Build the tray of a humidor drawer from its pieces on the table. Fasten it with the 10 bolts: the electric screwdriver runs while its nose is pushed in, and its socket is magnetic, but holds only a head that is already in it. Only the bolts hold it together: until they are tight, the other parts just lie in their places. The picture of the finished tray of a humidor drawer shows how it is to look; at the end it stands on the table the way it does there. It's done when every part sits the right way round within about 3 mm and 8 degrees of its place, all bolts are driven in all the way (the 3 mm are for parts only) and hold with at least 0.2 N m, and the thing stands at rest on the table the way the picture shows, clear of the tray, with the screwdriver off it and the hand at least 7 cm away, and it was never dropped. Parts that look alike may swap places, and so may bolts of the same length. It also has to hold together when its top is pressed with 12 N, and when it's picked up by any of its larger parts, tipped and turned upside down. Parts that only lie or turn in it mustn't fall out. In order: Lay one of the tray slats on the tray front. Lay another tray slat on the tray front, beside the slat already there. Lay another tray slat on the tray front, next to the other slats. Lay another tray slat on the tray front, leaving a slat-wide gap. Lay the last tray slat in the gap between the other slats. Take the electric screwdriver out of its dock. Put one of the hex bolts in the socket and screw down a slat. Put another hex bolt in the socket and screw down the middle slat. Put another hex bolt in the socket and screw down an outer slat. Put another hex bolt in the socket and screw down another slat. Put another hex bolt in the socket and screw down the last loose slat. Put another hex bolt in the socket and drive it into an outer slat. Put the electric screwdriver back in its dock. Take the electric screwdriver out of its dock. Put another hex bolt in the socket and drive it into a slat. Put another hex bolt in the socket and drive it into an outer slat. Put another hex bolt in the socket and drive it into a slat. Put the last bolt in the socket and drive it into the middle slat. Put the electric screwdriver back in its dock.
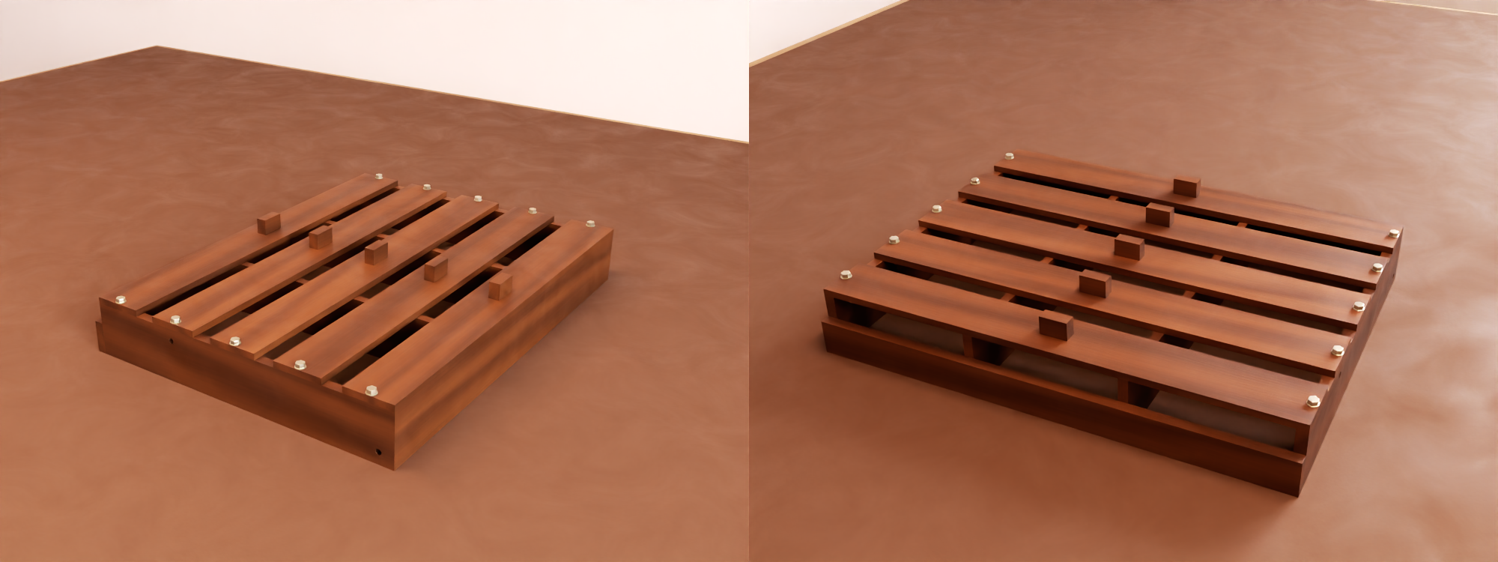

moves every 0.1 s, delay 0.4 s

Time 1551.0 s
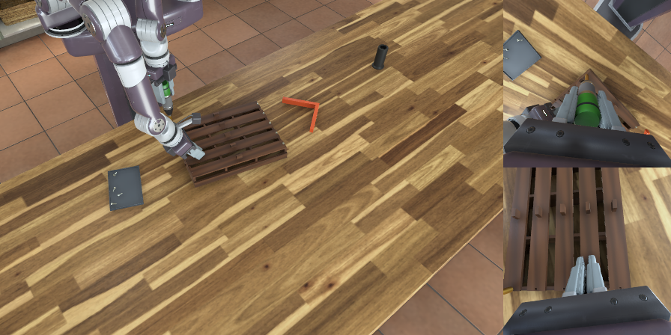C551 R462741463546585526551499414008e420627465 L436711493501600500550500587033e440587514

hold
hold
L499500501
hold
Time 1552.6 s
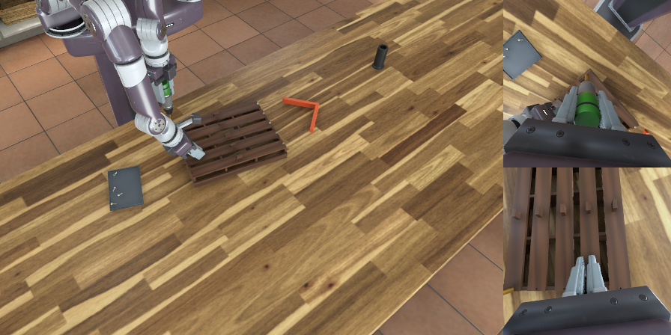C551 R462741463546585526551499414008e420627465 L436710493501600500549500587034e441587515

hold
hold
hold
hold
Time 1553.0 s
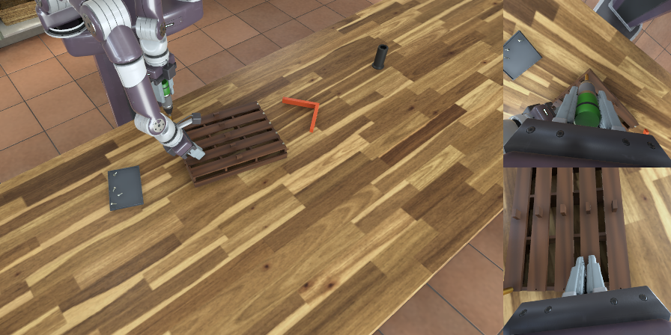C551 R462741463546585526551499414008e420627465 L436710493501600500549500587034e440586515

hold
hold
hold
hold
hold
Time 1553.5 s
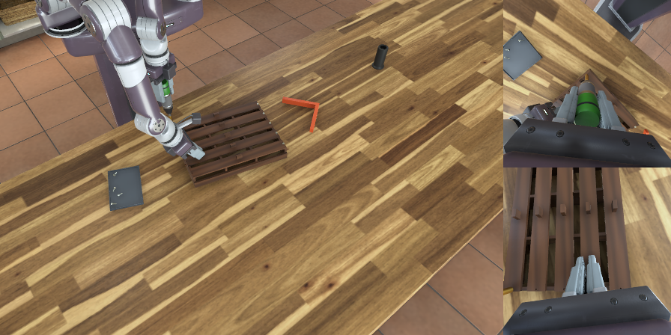C551 R462741463546585526551499414008e420627465 L436710493501600500549500587034e441586515

hold
hold
hold
hold
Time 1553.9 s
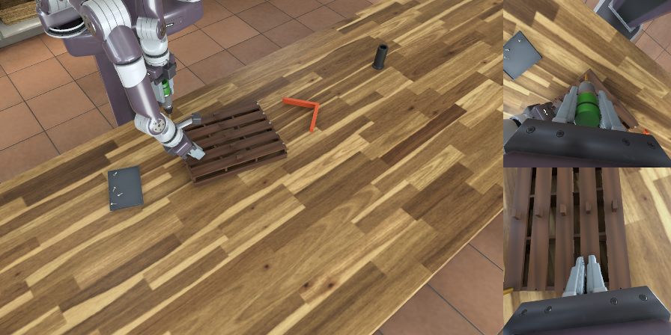C551 R462741463546585526551499414008e420627465 L436710493501600500549500587034e441586515

L499499500
hold
hold
hold
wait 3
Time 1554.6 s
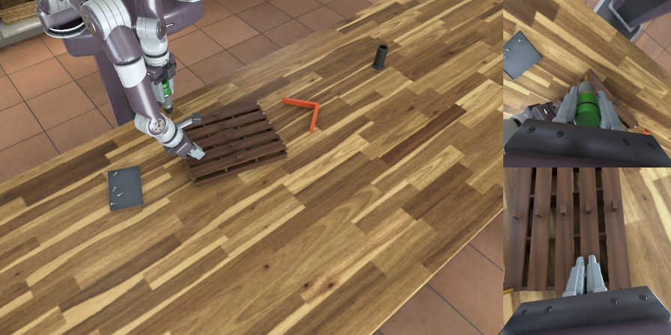C551 R462741463546585527551499414008e420627465 L436710493501600500549500587034e440586515

hold
hold
hold
hold
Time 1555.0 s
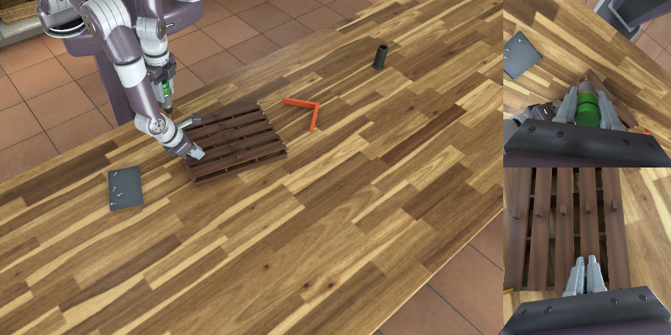C551 R462741463546585527551499414008e420627465 L436709493501600500549500587034e440586515

hold
hold
hold
hold
hold
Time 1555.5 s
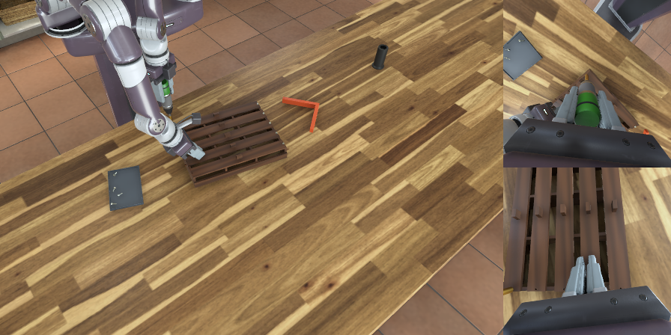C551 R462741463546585526551499414008e420627465 L436709493500600500549500587034e441586515

hold
hold
hold
hold
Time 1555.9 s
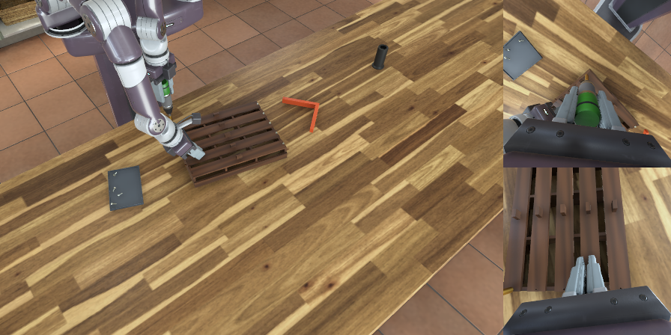C551 R462741463546585526551499414008e420627465 L436709493500600500549500587034e441586515

L500500500
hold
hold
hold
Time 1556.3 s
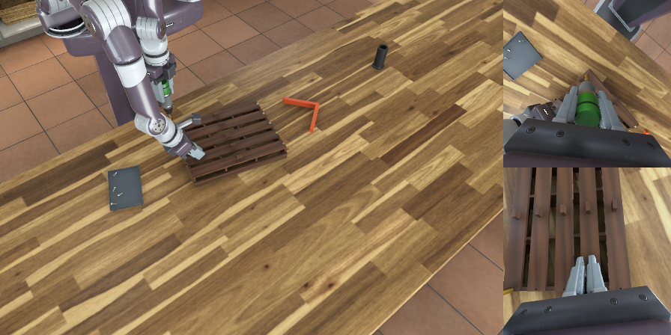C551 R462741463546585526551499414008e420627465 L436709493500600500549500587034e441586515

hold
hold
hold
hold
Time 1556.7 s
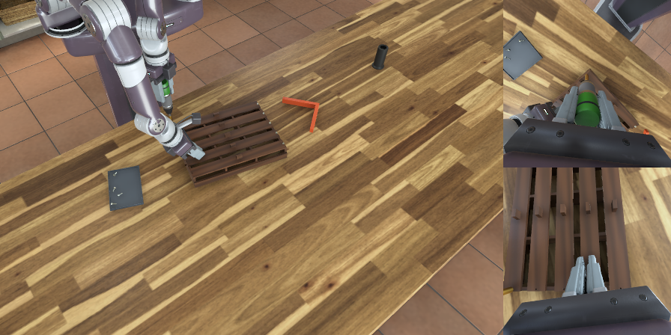C551 R462741463546585526551499414008e420627465 L436709493500600500549500587034e441586515

L499501500
L499500500
hold
hold
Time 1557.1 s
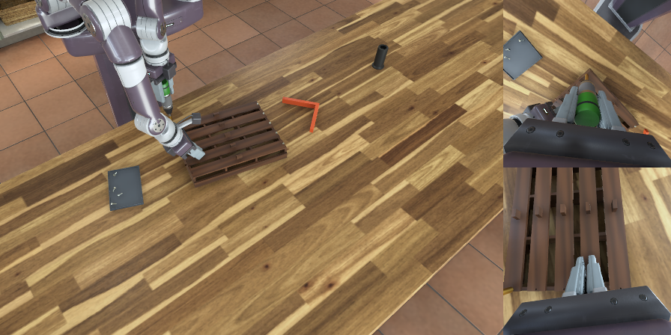C551 R462741463546585526551499414008e420627465 L436709493501600500549500587034e441586515

hold
hold
hold
L500500500499500500500
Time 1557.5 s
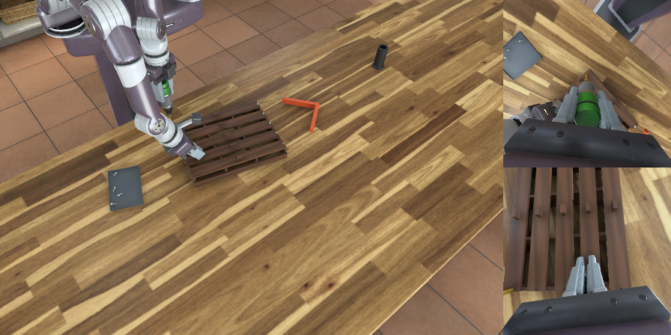C551 R462741463546585526551499414008e420627465 L436709493500600500549500587033e441586515

hold
hold
L500500500
L500501500
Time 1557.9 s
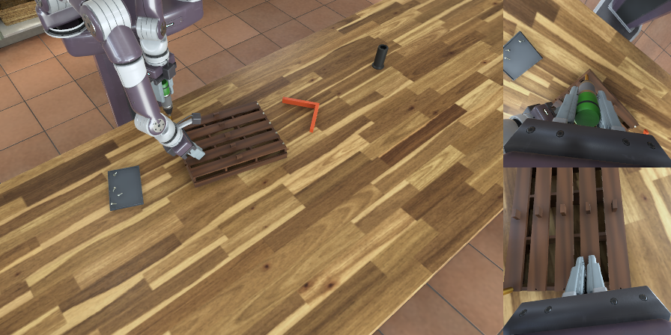C551 R462741463546585526551499414008e420627465 L436709493500600500549500587033e441586515

hold
hold
hold
hold
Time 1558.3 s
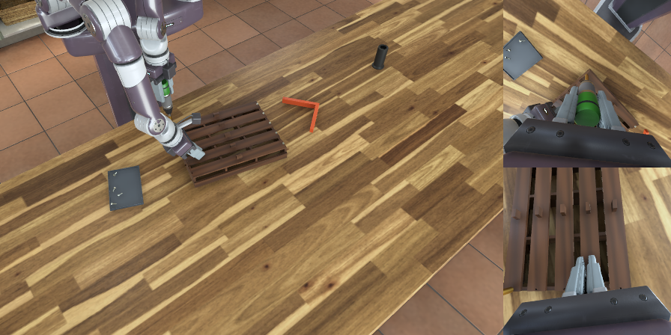C551 R462741463546585526551499414008e420627465 L436709493500600500549500587033e441586515

hold
hold
hold
hold
